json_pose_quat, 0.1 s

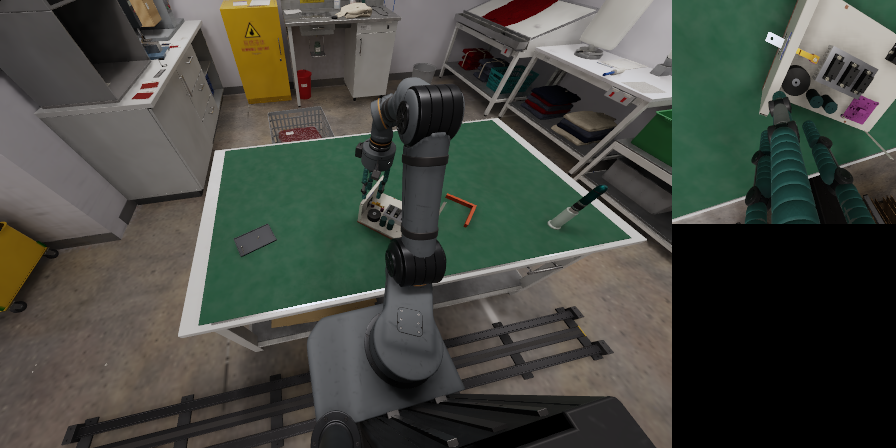R 559 -104 171, 1 1 -100, 35 -94 0, 45. Base. Camera 12 152 766, 58 -13 -80, -22 -98 0
{"arm": {"position": [0.559, -0.104, 0.171], "rotation": [0.002, -0.984, -0.176, -0.006], "gripper": 0.045}, "base": [0.000, 0.000, 0.000]}

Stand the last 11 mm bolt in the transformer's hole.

{"arm": {"position": [0.562, -0.057, 0.173], "rotation": [0.001, -0.989, -0.145, -0.006], "gripper": 0.034}}
